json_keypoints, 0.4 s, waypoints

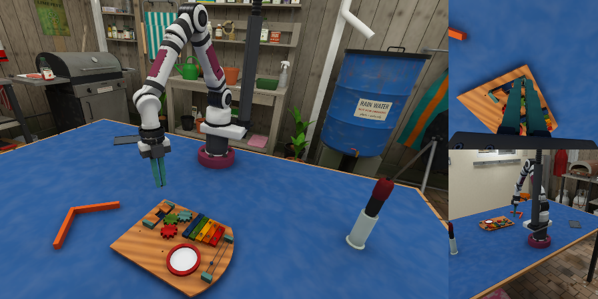R 356 -45 91, 4 12 -99, -79 61 4, 6. Camera 786 292 485, -85 -28 -46, -34 94 7
{"arm": {"points": [350.4, -59.6, 210.2, 366.0, -53.0, 90.7, 345.3, -37.3, 91.7]}}

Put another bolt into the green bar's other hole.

{"arm": {"points": [353.3, 33.3, 197.6, 385.2, 66.0, 86.2, 368.6, 77.2, 86.5]}}
